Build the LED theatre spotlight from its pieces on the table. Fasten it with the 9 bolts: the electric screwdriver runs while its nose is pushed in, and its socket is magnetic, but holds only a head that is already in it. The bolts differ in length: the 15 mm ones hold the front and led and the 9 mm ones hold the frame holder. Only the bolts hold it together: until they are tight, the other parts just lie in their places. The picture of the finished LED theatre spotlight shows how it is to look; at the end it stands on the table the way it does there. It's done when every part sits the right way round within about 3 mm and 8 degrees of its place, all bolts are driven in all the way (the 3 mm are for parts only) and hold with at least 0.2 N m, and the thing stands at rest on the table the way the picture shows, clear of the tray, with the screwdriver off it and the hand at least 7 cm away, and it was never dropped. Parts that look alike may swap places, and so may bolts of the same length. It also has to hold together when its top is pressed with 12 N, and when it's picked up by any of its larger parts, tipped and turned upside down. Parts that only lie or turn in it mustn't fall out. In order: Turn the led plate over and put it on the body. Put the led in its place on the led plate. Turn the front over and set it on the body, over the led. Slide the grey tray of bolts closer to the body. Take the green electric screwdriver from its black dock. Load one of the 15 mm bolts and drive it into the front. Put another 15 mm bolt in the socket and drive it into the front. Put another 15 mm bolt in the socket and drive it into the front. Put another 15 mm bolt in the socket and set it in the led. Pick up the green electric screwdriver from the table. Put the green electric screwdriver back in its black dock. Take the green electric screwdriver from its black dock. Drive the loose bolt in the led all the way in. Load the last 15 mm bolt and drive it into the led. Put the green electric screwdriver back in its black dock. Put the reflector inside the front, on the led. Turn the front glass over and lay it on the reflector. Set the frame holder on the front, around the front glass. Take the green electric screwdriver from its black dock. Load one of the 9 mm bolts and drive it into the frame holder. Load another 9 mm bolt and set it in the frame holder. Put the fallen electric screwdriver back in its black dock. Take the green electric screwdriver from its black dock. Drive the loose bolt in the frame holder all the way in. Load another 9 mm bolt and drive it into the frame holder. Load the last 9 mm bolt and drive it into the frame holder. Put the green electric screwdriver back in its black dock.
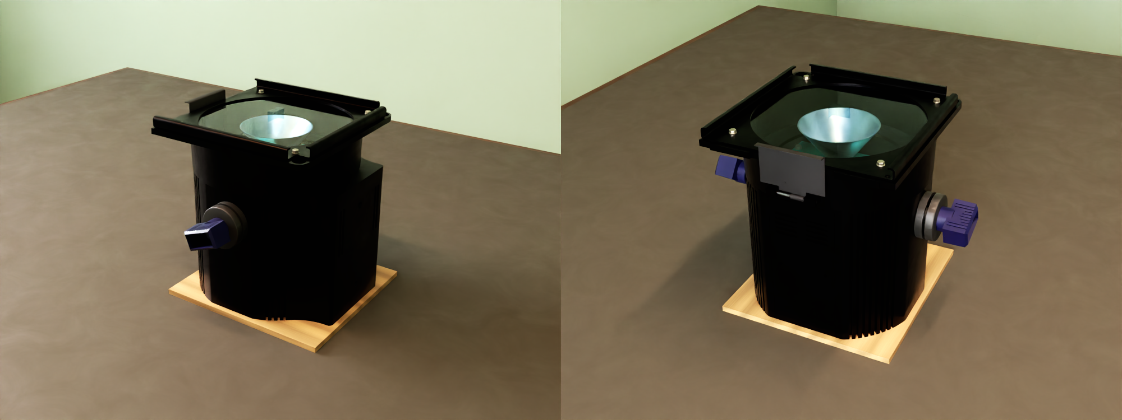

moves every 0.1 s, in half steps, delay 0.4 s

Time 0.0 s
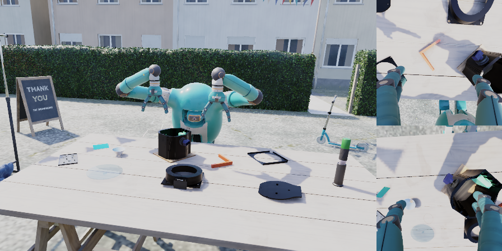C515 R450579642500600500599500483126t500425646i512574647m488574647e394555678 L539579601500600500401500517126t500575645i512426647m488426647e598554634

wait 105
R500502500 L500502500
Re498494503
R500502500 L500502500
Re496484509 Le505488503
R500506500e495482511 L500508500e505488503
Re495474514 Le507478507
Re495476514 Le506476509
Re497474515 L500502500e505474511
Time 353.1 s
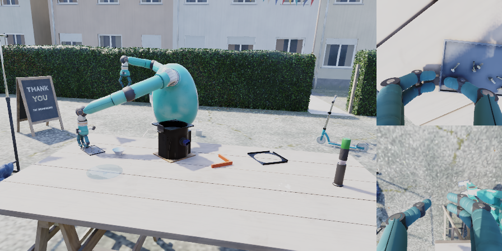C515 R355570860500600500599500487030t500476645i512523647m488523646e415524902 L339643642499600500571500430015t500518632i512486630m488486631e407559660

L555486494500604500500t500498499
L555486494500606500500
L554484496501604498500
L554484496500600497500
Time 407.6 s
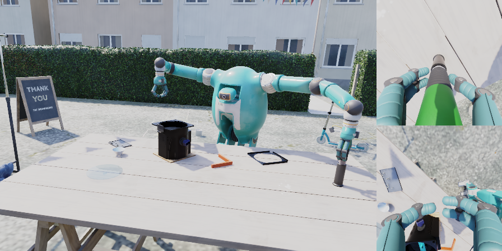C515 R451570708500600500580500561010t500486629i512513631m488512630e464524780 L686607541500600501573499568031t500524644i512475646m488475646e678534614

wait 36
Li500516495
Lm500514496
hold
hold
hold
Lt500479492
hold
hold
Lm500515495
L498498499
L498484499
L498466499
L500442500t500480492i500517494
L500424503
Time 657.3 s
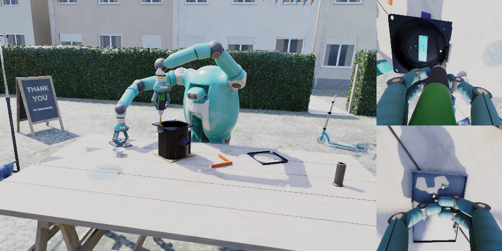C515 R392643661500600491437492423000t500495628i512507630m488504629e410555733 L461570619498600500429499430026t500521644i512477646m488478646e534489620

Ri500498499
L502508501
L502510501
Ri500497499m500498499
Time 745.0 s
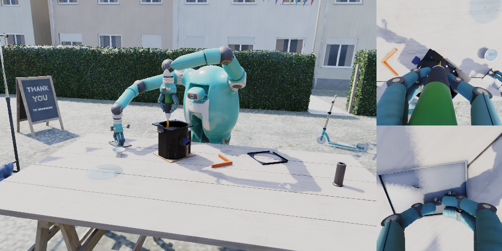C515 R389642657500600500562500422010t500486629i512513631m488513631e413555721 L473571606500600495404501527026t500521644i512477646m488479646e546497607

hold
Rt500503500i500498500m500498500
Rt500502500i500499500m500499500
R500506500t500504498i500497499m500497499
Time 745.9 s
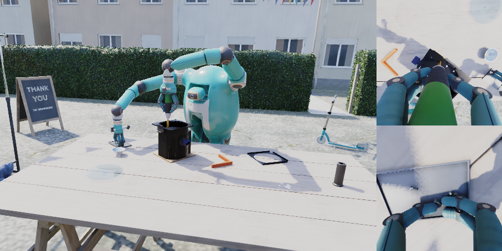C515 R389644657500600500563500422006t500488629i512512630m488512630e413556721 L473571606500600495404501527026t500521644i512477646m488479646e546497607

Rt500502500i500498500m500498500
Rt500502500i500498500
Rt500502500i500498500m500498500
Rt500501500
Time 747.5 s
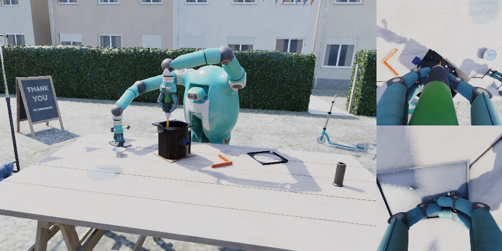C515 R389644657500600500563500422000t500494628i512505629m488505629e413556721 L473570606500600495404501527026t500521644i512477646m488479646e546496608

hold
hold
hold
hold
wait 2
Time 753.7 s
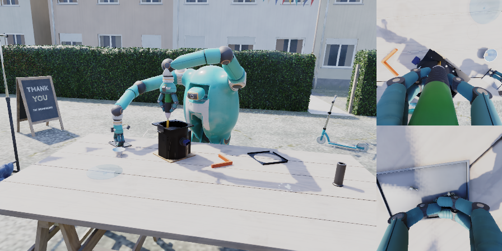C515 R389644657500600500563500422000t500494628i512505629m488505629e413556721 L473570606500600495404501527026t500521644i512477646m488479646e546496608

R531438507475572473500t500502499
R542438510477578467500e481470584
R549442510480578462500
R555444509484578457500i500498499m500498499
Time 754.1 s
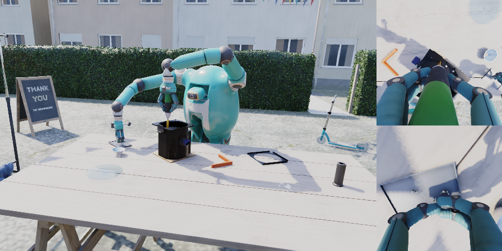C515 R391636657504600493546492412000t500494628i512505630m488505630e411553726 L473570606500600495404501527026t500521644i512477646m488479646e546496608

R558448508484574453500t500502499
R559450510488572448500t500503499
R559452510491570443500t500503498i500497499m500497499
R559452507492566438500t500503498e506482558
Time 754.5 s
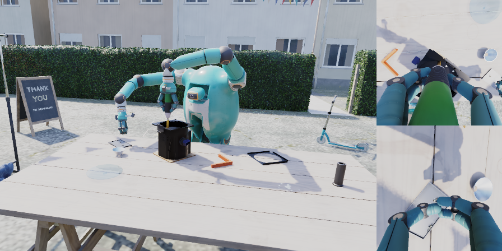C515 R401623659518594470486472405000t500495628i512505630m488505630e407547744 L473570606500600495404501527026t500521644i512477646m488479646e546496607

R559454507493562437500t500503498
R559452507498558433500
R560450508499554428500t500504498
R562452509501550425500 Lm500513496
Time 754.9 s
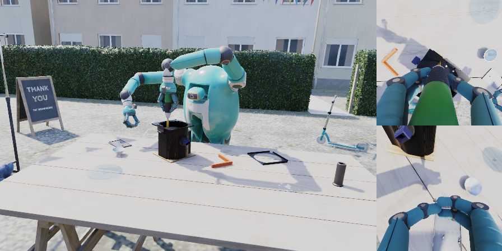C515 R415612660531580449430483431000t500495628i512504630m488504630e407544759 L473570606500600495404501527026t500521644i512477646m488479646e546496607

R561454511502546423500
R556456507504538425500
R550460505503532429500t500503498e517536539
R537470504502522448500e517544531
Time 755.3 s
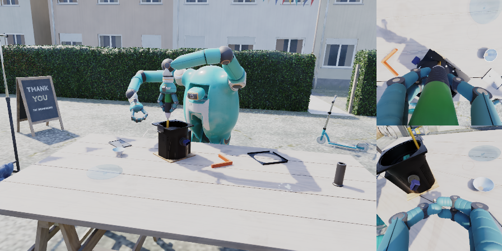C515 R428600661541561432409525468000t500495628i512504630m488504630e409540770 L473570606500600495404501527026t500521644i512477646m488479646e546496607

R525482503501512467500
R513490499500504483500
hold
hold
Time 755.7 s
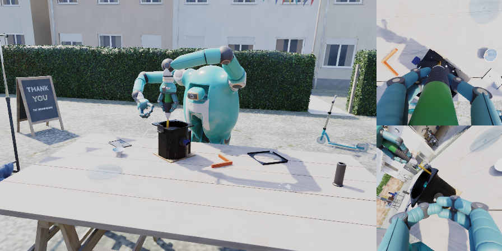C515 R439591663547539421430571493000t500496629i512504630m488504630e412543779 L473570606500600495404501527026t500521644i512477646m488479646e546496607

hold
hold
hold
hold
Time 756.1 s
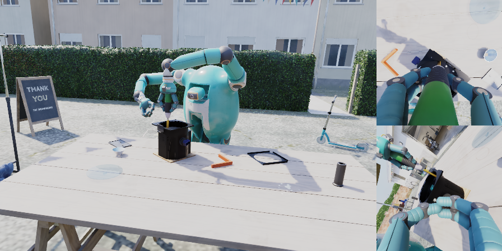C515 R442588663548534419437578495000t500496629i512504630m488504630e414547782 L473570606500600495404501527026t500521644i512477646m488479646e546496608

hold
hold
hold
hold
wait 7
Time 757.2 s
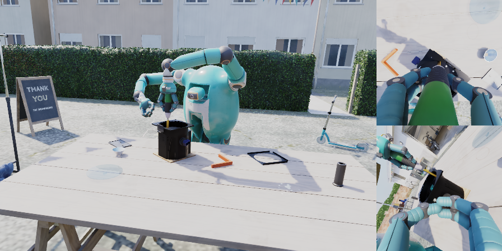C515 R442589663548534419437578495000t500496629i512504630m488504630e414547782 L473570606500600495404501527026t500521644i512477646m488479646e546496608

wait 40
L502502501
L502492501
L500474500501500498500
L497448500
R504502498e501510498 L495430507502500501500
R511510488501502498500 L491426516508500506500
R517518475502502497500e496528478 L481436531519500511500
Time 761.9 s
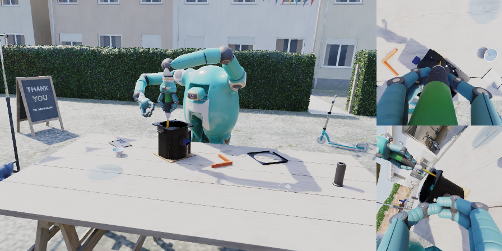C515 R442589663548534419437578495000t500496629i512504630m488504630e414547782 L473570606500600495404501527026t500521644i512477646m488479646e546496608

R521524463502502497500 L469468554535500520500
R521524463502502497500 L462498571546500525500
R519514469 L460508579549500527500
R516500477501502498500 L460506575545500526500
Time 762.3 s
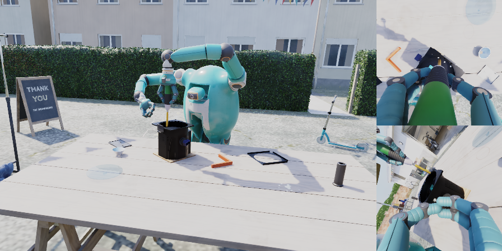C515 R443589662548534419438578496000t500496629i512504630m488504630e413549781 L472557608499600498404499527026t500521644i512477646m488479646e547492610

R510490485 L470504557535500520500
R507484490 L480502535522500513500
R506486492 L491502516
R505488493
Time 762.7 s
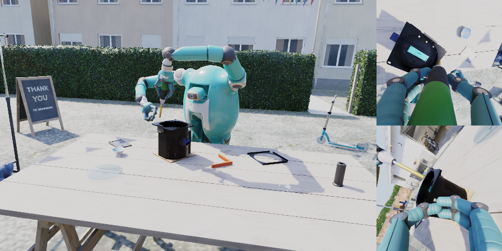C515 R447594654548534419439579497000t500496629i512504630m488504630e412554773 L464553623482594528406475523026t500521644i512477646m488479646e549498605

R502494497
hold
hold
hold
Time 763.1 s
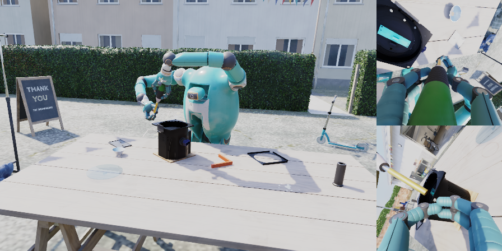C515 R449591651548534419440580498000t500496629i512504630m488504630e410552770 L459554632472586544409462518026t500521644i512477646m488479646e549504603

hold
hold
hold
hold
hold
hold
hold
hold
hold
Li500519493
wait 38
R500496497
R497490493
R497488493
hold
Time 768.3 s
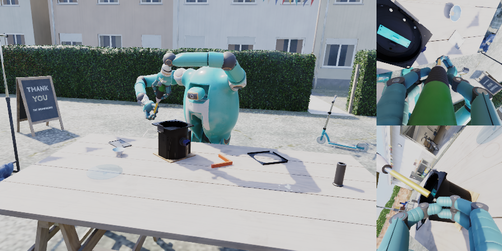C515 R449590651548534419440580498000t500496629i512504630m488504630e410551770 L459554632472586544409462517026t500521644i512477646m488479646e550504602

R501496498
R501496498
R501496498
R504498498
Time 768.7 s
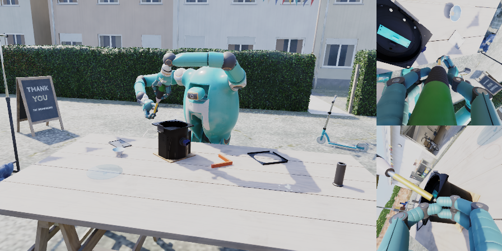C515 R449588650548534419440580498000t500496629i512504630m488504630e410550769 L459554632472586544409462517026t500521644i512477646m488479646e550504602

R504498498
R504500498
R503500495
R503502495
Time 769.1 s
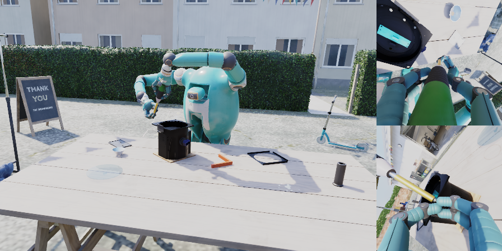C515 R449588649548534419440580498000t500496629i512504630m488504630e410550768 L459554632472586544409462517026t500521644i512477646m488479646e550504602

R504500498502498504500 L500498500501496498500e500492503
R503498500509498508500 L500498500503490495500
R500496503512498511500 L500498500508480489500
R499496502514498512500 L498498499511466481500
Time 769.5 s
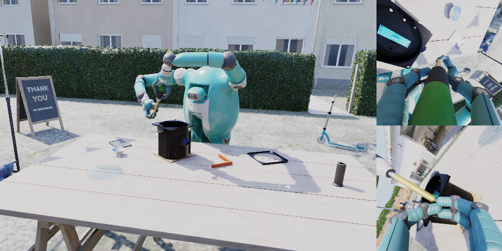C515 R450588649548534419440580498000t500496628i512504630m488504630e409549768 L459554632473586544409462517026t500521644i512477646m488479646e550504602

R497498500510498510500 L498498499514456476500
R497498500505498506500 L498498499514452476500
L498500499516454474500
R500500500 L498498499516454474500
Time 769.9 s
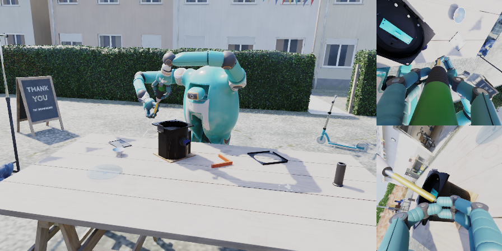C515 R450588649547542422435576502000t500496629i512504630m488504630e408543765 L459554632473586544406468505026t500521644i512477646m488479646e549502603

L498498499516454477500
R501498498 L498498499514454476500e498482510
L500498500516454474500
R500498500 L500498500516454474500
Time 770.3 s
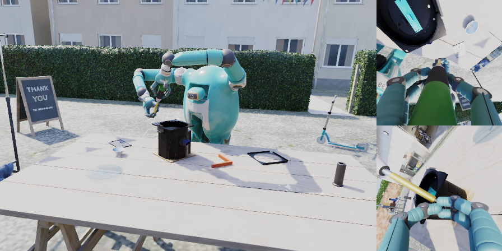C515 R450588649546547424432573504000t500496629i512504630m488504630e407537762 L458554631474586545406488469026t500521644i512477646m488479646e548500605

L500500500516454474500
R500498500 L501500498514454476500
R503498500503500502500 L501500498510470485500
R502496501507498507500 L500498500501496498500
